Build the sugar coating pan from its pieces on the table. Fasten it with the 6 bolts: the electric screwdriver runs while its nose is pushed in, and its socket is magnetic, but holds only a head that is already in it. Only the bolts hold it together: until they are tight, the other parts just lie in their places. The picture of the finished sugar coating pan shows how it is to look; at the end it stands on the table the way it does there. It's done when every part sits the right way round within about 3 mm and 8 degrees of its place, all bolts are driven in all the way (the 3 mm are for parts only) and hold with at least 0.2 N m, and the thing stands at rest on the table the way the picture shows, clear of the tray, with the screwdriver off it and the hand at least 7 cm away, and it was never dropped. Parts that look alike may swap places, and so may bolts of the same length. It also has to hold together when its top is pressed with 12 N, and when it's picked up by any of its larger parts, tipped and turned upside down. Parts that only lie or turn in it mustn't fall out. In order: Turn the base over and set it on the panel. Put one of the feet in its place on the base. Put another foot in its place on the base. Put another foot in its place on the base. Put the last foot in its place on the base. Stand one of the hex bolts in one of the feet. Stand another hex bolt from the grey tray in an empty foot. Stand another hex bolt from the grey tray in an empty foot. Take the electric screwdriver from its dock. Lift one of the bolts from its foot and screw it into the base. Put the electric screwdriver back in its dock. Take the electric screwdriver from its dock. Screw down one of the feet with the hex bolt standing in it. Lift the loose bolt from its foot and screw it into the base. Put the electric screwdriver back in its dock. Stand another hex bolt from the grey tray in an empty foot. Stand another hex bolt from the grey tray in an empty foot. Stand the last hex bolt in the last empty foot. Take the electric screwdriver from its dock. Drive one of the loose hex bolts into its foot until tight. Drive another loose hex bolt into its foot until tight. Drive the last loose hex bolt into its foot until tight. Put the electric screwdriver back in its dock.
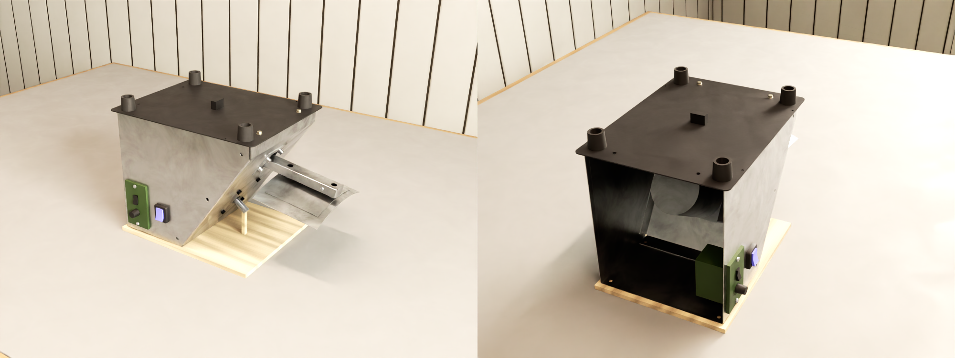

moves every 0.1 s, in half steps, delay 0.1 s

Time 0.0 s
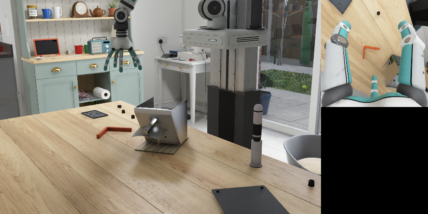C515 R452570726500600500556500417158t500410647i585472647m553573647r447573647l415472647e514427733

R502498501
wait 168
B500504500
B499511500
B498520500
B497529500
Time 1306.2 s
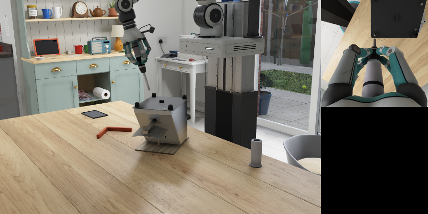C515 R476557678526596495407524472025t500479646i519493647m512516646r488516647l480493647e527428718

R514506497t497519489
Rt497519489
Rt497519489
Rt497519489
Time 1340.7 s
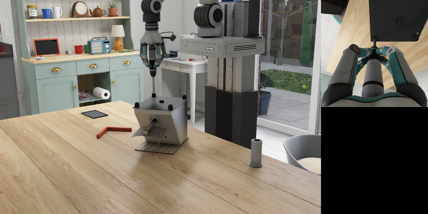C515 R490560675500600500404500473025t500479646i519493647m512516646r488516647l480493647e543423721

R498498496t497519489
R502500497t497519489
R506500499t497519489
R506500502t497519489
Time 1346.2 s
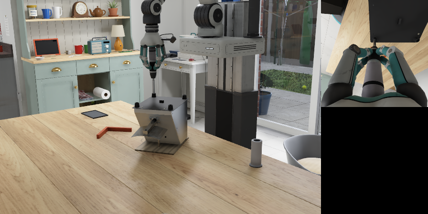C515 R490562674500600501404500473025t500479646i519493647m512516646r488516647l480493647e541424719

Rt497519489
R501506503t497519489
Rt497519489
Rt497519489r515477483
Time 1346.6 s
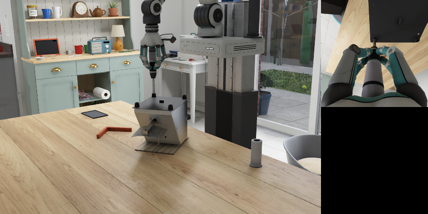C515 R490562674500600501404500473025t500479646i519493647m512516646r488516647l480493647e541424719

R501506503t497519489
Rt497519489r516477482l530507479
Rt497519489
Rt497519489
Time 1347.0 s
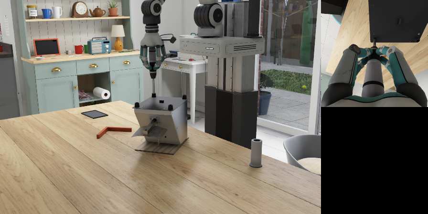C515 R490562674500600501404500473025t500479646i519493647m512516646r488516647l480493647e541424719

R501506503t497519489r515477483
Rt498519489i474512483m482485487r511473483l533504477
Rt498518489i475515482m479487487r508472483l533500477
Rt498519489i474514482r509473483l530501481
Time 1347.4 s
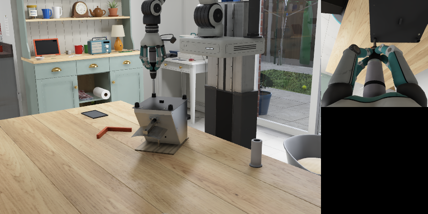C515 R490562675500600501404500472025t500479646i519490647m516514646r492518646l481496646e541424719

R499508504t498519489r509474484l529503481
R499508504t498519490l529505481
Rt498519489
Rt498519489
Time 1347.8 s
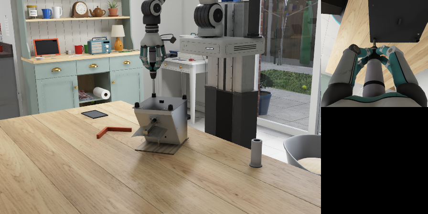C515 R490562674500600500404500473025t500479646i520493647m513516646r489516646l481493646e541424719

Rt498519489
Rt498519489
Rt498519489
Rt498519489l529506481
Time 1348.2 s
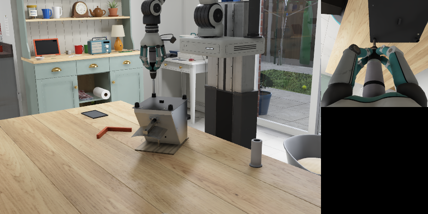C515 R490562674500600500404500473025t500479646i520493647m513516646r489516646l481493646e541424719

Rt498519489
Rt498519489r511475483
Rt498519489
Rt498519489
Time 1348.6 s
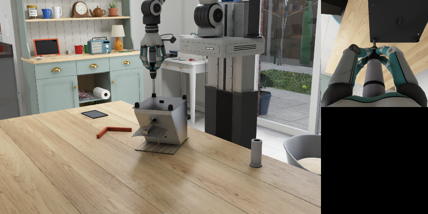C515 R490562674500600500404500473025t500479646i520493647m513516646r489516646l481493646e541424719

Rt498519489
Rt498519489
Rt498519489
Rt498519489
Rt498519489l529507481
Rt498519489
Rt498519489
Rt498519488
Rt498519488
Rt498519489
Rt498519489
Rt498519489
Rt498519489
Rt498519489r510474483
Rt498519489
Rt498519489i474512482
Rt498519489
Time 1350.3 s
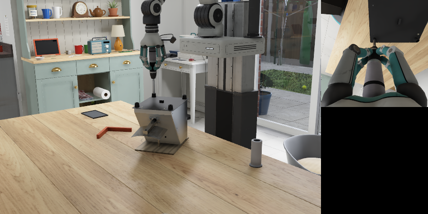C515 R490562674500600500404500473025t500479645i520493647m512516646r489516646l480493646e541424719

R501504503502500501500t498519489
R501496503t498519490
R501492503503498502500t498519489m484483486
R501496503t498519489i474511482l529508482
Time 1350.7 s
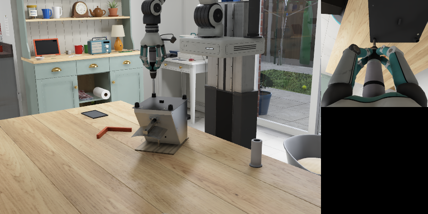C515 R490562674500600501404500473025t500479646i520494647m512516646r488516646l480493646e542424719

Rt498519489r512475483
Rt498519489i474510482
Rt498519489l529509481
Rt498519489
Rt498519489
Rt498519489
Rt498519489
Rt498519489
Rt498519489i473509483
Rt498519489m486482487l528509481
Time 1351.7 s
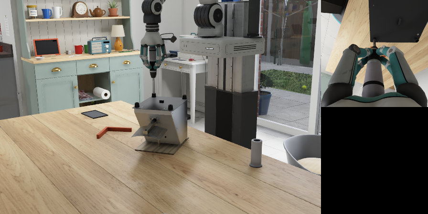C515 R490561674499600501404500472025t500479646i519494647m511516646r487516647l480493647e542424720

Rt498519489
Rt498519489l528510481
Rt498519489r513476483
Rt498519489
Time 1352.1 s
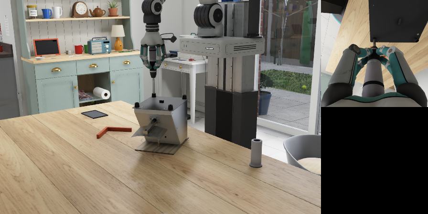C515 R490561674499600501404499472025t500479646i519494647m511516646r487516647l480493647e542424720

Rt498519489i473509482
Rt498519489
Rt498519489
Rt498519489
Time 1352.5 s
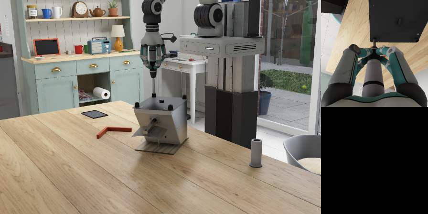C515 R490561674499600501404499472025t500479646i519494647m512516646r488516647l480493647e542424720

Rt498519489
Rt498519489m486482486
Rt498519489
Rt498519489
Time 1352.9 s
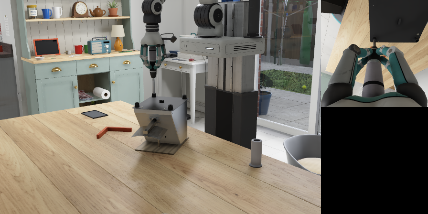C515 R490561674499600501404499472025t500479646i519494647m512516646r488516647l480493647e542424720

Rt498519489
Rt498519489
Rt498519489
Rt498519489
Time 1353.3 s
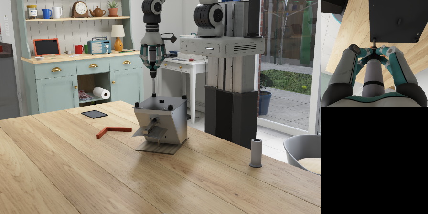C515 R490561674499600501404499472025t500479646i519494647m512516646r488516647l480493647e542424720

Rt498519489
Rt498519489r514476482
Rt498519489
Rt498519489
Rt498519489i473509482
Rt498519489
Rt498519489
Rt498519489
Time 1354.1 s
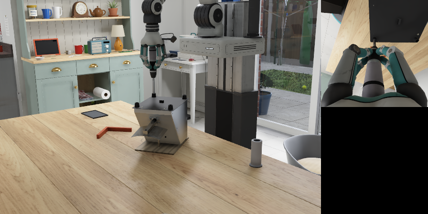C515 R490561674499600501404499472025t500479646i519493647m512516646r488516647l480493647e542424720

R499496504t498519489
R499490504t498519489
R499478504t498519489
R499464504t498519489
R504456501500500500500t498519489
R513450492t498519489
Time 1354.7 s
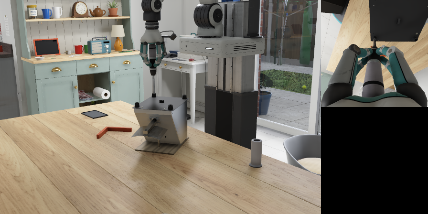C515 R490557674499600502404499472025t500479646i519493647m512516646r488516647l480493647e546422723

R529454476500496500500t498519489
R550476454500490500500t498519489
R564496437500486500500t498519489
R572504430500482500500t498519489
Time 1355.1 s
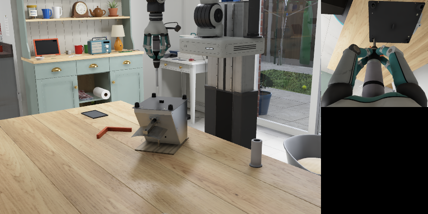C515 R496550669499600501405499469025t500479646i519493647m512516646r488516647l480493647e550422725

R572504430498480499500t498519489
R572506430498480499500t498519489r514475482
R571508432498478499500t498519489
R571512435499476497500t498519489
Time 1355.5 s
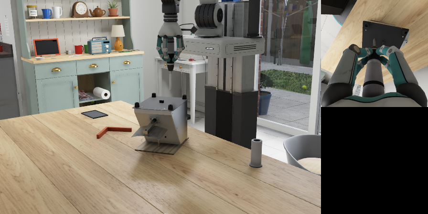C515 R511551653498600502410499456025t500479646i519493647m512516646r488516647l480493647e551422720

R571514435499474497500t498519489
R569514434498474499500t498519489
R569514434498474499500t498519489
R569518434498472499500t498519489
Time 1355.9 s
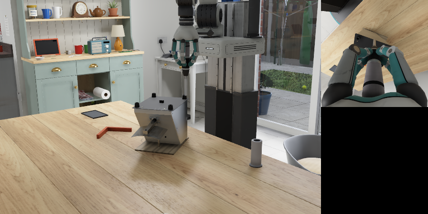C515 R528555636498600502421499438025t500479646i519493647m512516646r488516647l480493647e552425708

R569524431498472499500t498519489
R567528430498472499500t498519489
R568528432498472499500t498519489
R567528434498472499500t498519489
